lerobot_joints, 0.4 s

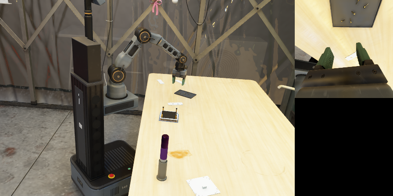R joints 20 27 99 0 54 -51, 499 -162 875, 0 1 -100, 51 -86 -1, 62. Torso joints 405. Base. Camera -867 -1565 1613, 56 72 -41, 81 -59 5
{"j1.pos": 20.2, "j2.pos": 27.0, "j3.pos": 98.9, "j4.pos": 0.0, "j5.pos": 54.3, "j6.pos": -51.1, "grip.pos": 66, "t1.pos": 405.0, "forward.pos": 0.0, "left.pos": 0.0, "turn_left.pos": 0.0}

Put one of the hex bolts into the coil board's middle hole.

{"j1.pos": 19.2, "j2.pos": 34.7, "j3.pos": 86.0, "j4.pos": -0.1, "j5.pos": 59.1, "j6.pos": -41.5, "grip.pos": 85, "t1.pos": 405.0, "forward.pos": 0.2, "left.pos": 0.0, "turn_left.pos": 0.0}
